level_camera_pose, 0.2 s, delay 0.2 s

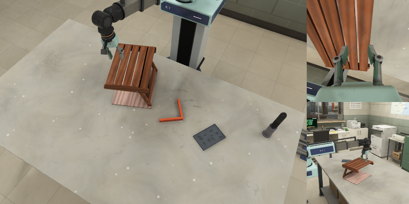R -194 929 907, 15 99 -2, -98 16 14, 50. Base. Camera 1177, 0 83 55, 100 0 0
R452732477515599498402516514050 B500500500

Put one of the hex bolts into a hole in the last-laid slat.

R452732477515599498402515514050 B499573499
